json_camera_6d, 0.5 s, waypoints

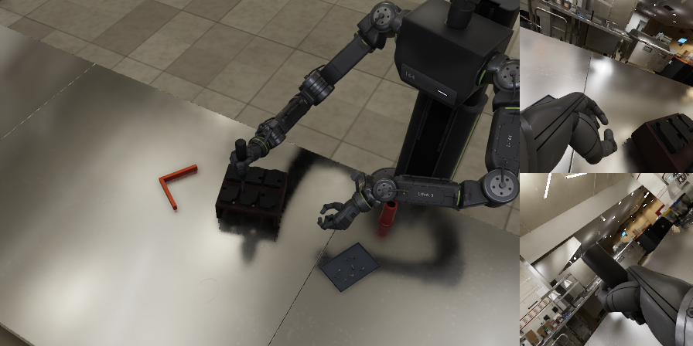R -45 0 1420, 8 72 -69, -99 -2 -14, 0, tips 29 54 86, 16 30 59, 4 28 59, -7 25 56, -18 24 54. L 170 123 1495, -76 4 65, 32 -85 42, 2, tips 14 -29 90, 15 -50 92, 5 -37 62, -9 -33 56, -18 -33 50. Base. Camera 1326, 0 -65 -76
{"right": {"position": [-0.045, 0.000, 1.420], "rotation": [0.114, -0.699, -0.706, -0.990, -0.019, -0.141], "gripper": 0.000, "thumb": [0.029, 0.054, 0.086], "index": [0.016, 0.030, 0.059], "middle": [0.004, 0.028, 0.059], "ring": [-0.007, 0.025, 0.056], "little": [-0.018, 0.024, 0.054]}, "left": {"position": [0.170, 0.123, 1.495], "rotation": [-0.572, -0.526, -0.630, 0.317, -0.850, 0.421], "gripper": 0.002, "thumb": [0.014, -0.029, 0.090], "index": [0.015, -0.050, 0.092], "middle": [0.005, -0.037, 0.062], "ring": [-0.009, -0.033, 0.056], "little": [-0.018, -0.033, 0.050]}, "base": [0.000, 0.000, 0.000]}

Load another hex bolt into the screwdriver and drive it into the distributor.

{"right": {"position": [-0.044, 0.005, 1.424], "rotation": [0.115, -0.695, -0.710, -0.990, -0.019, -0.141], "gripper": 0.000, "thumb": [0.027, 0.058, 0.083], "index": [0.018, 0.038, 0.047], "middle": [0.004, 0.037, 0.048], "ring": [-0.009, 0.037, 0.042], "little": [-0.019, 0.034, 0.039]}, "left": {"position": [0.170, 0.123, 1.495], "rotation": [-0.571, -0.526, -0.630, 0.317, -0.850, 0.421], "gripper": 0.002, "thumb": [0.014, -0.028, 0.090], "index": [0.015, -0.050, 0.091], "middle": [0.005, -0.036, 0.061], "ring": [-0.009, -0.033, 0.056], "little": [-0.017, -0.033, 0.050]}, "base": [0.000, 0.000, 0.000]}
